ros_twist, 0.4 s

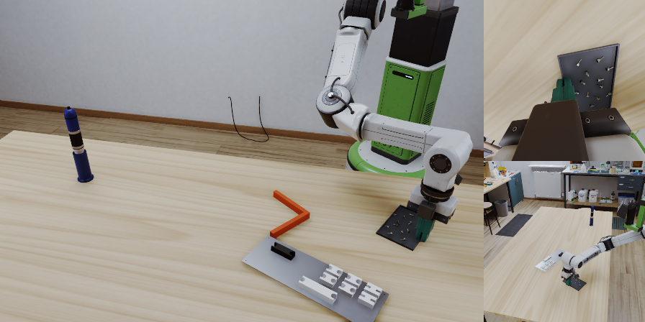R 666 479 15, 1 0 -100, 13 -99 0, 3. Base. Camera 1517 776 721, -56 -64 -53, -75 66 0

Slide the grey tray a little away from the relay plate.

twist: {linear: {x: 0.001, y: 0.000, z: 0.000}, angular: {x: 0.01, y: 0.00, z: -0.01}}
gripper: {position: 0.018}
cmd_vel: {linear: {x: 0.000, y: 0.000}, angular: {z: 0.000}}
